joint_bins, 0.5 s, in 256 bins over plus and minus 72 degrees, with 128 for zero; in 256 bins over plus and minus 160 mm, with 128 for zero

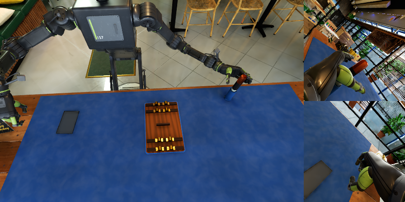R joints 47 65 -33 98 67 -72 13, 523 -379 192, -1 0 -100, 99 17 -1, 25, tips 16 19 106, 17 74 107, 6 43 74, -10 40 66, -21 39 60. L joints -25 31 49 86 -13 9 137, 343 705 173, 100 -2 5, -1 -99 -15, 96, tips 15 12 123, 21 -104 125, 4 -106 125, -13 -107 121, -28 -104 102. Torso joints 391. Base. Camera 860 225 824, -53 0 -85, 4 100 -2

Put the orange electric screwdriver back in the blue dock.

128 128 128 128 128 128 128 64 128 128 128 128 128 128 128 128 128 128 128 128 128 128 128 113 123 139 133 124 135 139 255 128 128 128 128 128 128 128 128 128 128 128 128 128 128 128 128 128 128 128
